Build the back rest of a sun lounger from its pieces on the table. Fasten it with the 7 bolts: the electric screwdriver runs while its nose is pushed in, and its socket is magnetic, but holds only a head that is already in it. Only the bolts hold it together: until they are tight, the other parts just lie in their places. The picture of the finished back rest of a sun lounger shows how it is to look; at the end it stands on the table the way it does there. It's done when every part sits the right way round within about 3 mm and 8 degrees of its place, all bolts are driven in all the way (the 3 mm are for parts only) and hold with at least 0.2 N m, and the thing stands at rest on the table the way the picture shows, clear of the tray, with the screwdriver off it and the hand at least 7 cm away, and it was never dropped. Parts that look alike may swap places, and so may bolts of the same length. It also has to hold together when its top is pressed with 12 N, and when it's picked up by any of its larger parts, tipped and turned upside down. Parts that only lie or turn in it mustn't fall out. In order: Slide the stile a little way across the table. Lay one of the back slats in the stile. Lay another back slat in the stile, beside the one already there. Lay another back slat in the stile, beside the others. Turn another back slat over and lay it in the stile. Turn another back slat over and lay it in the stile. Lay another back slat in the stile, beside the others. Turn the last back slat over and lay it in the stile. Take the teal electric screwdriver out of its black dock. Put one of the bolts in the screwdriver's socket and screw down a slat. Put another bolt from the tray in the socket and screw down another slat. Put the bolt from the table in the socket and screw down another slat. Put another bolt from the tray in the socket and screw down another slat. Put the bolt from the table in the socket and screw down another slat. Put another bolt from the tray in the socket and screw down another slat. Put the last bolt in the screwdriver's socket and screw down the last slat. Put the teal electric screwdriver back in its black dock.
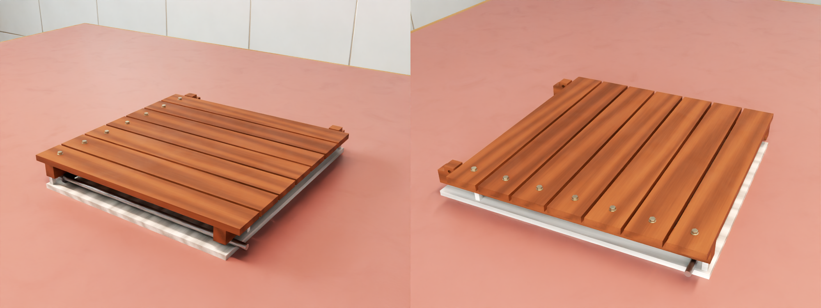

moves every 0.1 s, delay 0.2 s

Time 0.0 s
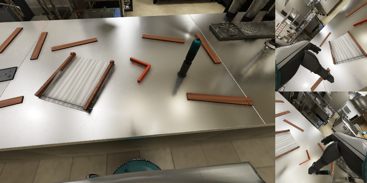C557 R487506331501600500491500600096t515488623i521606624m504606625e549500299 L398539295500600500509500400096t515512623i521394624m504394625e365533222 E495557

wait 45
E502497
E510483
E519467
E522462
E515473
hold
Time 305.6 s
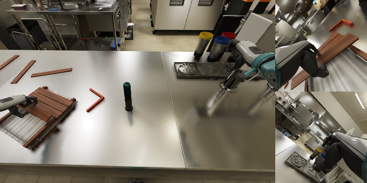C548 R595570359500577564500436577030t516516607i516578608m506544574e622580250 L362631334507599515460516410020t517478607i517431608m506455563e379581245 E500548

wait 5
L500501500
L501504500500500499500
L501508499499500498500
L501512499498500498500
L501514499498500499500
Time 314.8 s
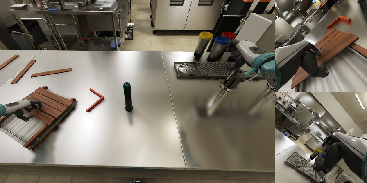C548 R595570359500577564500436577030t516516607i516578608m506544574e622580250 L362640334510599512460515410020t517477607i517430608m506455563e382583249 E500548

hold
hold
L500500500t501491497
hold
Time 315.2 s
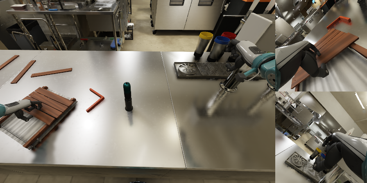C548 R595570359500577564500436577030t516516607i516578608m506544574e622580250 L362640334510599512460515410020t517477607i517430608m506455563e383585250 E500548

Li501512495
hold
hold
hold
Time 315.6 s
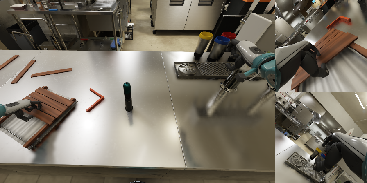C548 R595570359500577564500436577030t516516607i516578608m506544574e622580250 L362640334510599512460515410020t517478607i517430608m506455563e383585250 E500548

hold
Lt500491496
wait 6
Lt499491496
hold
hold
Li502511495
hold
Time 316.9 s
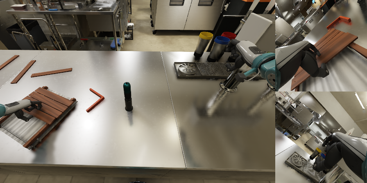C548 R595570359500577564500436577030t516516607i516578608m506544574e622580250 L362640334510599512460515410020t517478607i517430608m506455563e384585250 E500548

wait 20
Lt499491497
hold
hold
Li502512495
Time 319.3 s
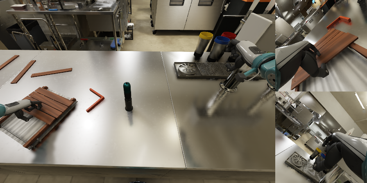C548 R595570359500577564500436577030t516516607i516578608m506544574e622580250 L362640334510599512460515410020t517478607i517430608m506455563e384585250 E500548

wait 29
Lt501491496
hold
hold
hold
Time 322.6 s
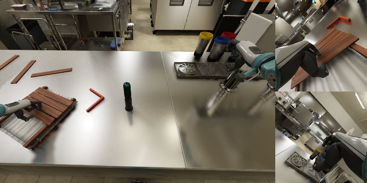C548 R595570359500577564500436577030t516516607i516578608m506544574e622580250 L362640334510599512460515410020t516478607i517430608m506455563e384585250 E500548

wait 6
Lt499491496
hold
hold
Li502511495
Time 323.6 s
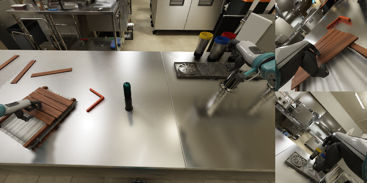C548 R595570359500577564500436577030t516516607i516578608m506544574e622580250 L362640334510599512460515410020t517478607i517430608m506455563e384585250 E500548

hold
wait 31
Lt501491496
hold
hold
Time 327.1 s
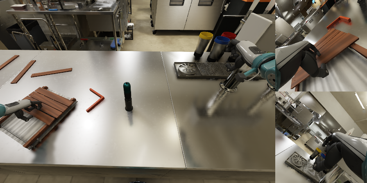C548 R595570359500577564500436577030t516516607i516578608m506544574e622580250 L362640334510599512460515410020t516478607i517430608m506455563e384585250 E500548

Lt500491497
hold
hold
hold
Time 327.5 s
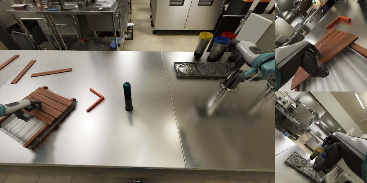C548 R595570359500577564500436577030t516516607i516578608m506544574e622580250 L362640334510599512460515410020t517478607i517430608m506455563e384585250 E500548

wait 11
Lt499491496
hold
hold
Li502511496
hold
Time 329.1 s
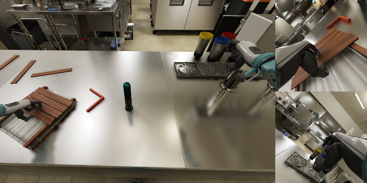C548 R595570359500577564500436577030t516516607i516578608m506544574e622580250 L362640334510599512460515410020t517478607i517430608m506455563e384585250 E500548

hold
hold
hold
hold
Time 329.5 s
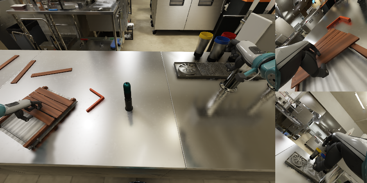C548 R595570359500577564500436577030t516516607i516578608m506544574e622580250 L362640334510599512460515410020t516478607i517430608m506455563e384585250 E500548

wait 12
Lt501491496
hold
hold
hold
hold
hold
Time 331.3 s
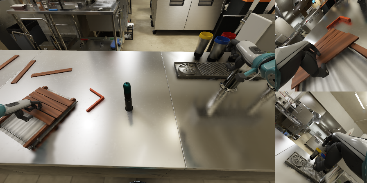C548 R595570359500577564500436577030t516516607i516578608m506544574e622580250 L362640334510599512460515410020t517478607i517430608m506455563e384585250 E500548

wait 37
Li502512495
hold
Lt499491497
hold
hold
hold
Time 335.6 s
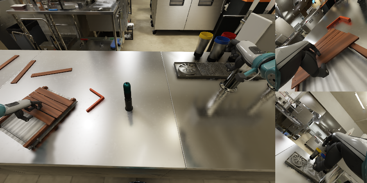C548 R595570359500577564500436577030t516516607i516578608m506544574e622580250 L362640334510599512460515410020t517478607i518430608m506455563e384585250 E500548

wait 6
Lt501491496
hold
hold
hold
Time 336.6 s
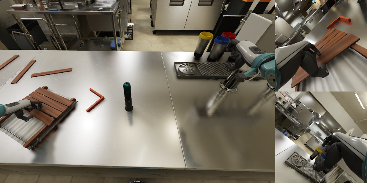C548 R595570359500577564500436577030t516516607i516578608m506544574e622580250 L362640334510599512460515410020t516478607i518430608m506455563e383585250 E500548

hold
Li501511495
hold
hold
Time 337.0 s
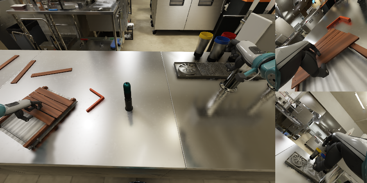C548 R595570359500577564500436577030t516516607i516578608m506544574e622580250 L362640334510599512460515410020t517478607i518430608m506455563e383585250 E500548

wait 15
Lt499491496
hold
hold
hold
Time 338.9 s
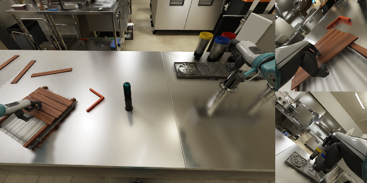C548 R595570359500577564500436577030t516516607i516578608m506544574e622580250 L362640334510599512460515410020t517478607i517430608m506455563e384585250 E500548

hold
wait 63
Lt499491497
Lt500496498i501505498
Lt501500500i500500501
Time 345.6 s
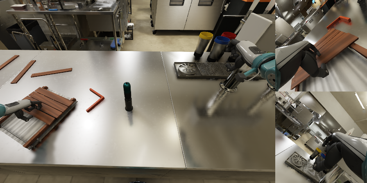C548 R595570359500577564500436577030t516516607i516578608m506544574e622580250 L362640334510599512460515410020t517478607i517430608m506455563e384585250 E500548

Lt500501500i500499500
Lt500502500i500498500
Lt499503500i499497499
Lt499504500i499495500m500501503
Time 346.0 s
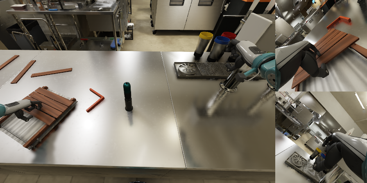C548 R595570359500577564500436577030t516516607i516578608m506544574e622580250 L362640334510599512460515410021t517478607i517430608m506455563e383585250 E500548

Lt500502500m500500506
Li500498500m500500506
Lm500500506
Li500500499m500501505
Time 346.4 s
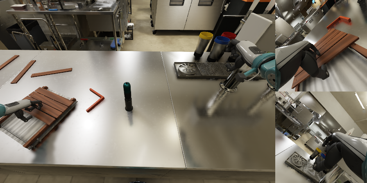C548 R595570359500577564500436577030t516516607i516578608m506544574e622580250 L362640334510599512460515410026t516482607i516425608m506456567e383585250 E500548

Lm500501504
L500500501
L500500502
L501500502
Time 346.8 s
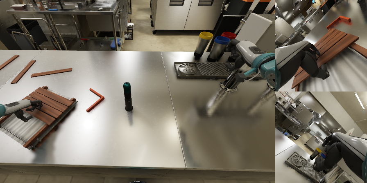C548 R595570359500577564500436577030t516516607i516578608m506544574e622580250 L362640334510599512460515410026t516482607i516425607m506457573e383585250 E500548

L501500502
L501500503
L501500503
Li500499500
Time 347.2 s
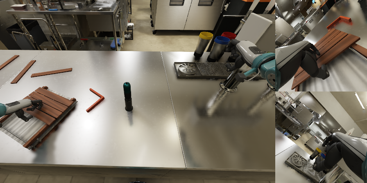C548 R595570359500577564500436577030t516516607i516578608m506544574e622580250 L362640335510599512460515410026t516482607i516425607m506457574e384585251 E500548

Lt499502500i500497500
hold
L499500498t500502500
L499500496
L499499496
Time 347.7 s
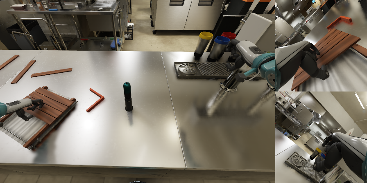C548 R595570359500577564500436577030t516516607i516578608m506544574e622580250 L362640336510599512460515410028t516483607i516423607m506457574e384585251 E500548

L499499498
L499497499
L500493500
L500486500
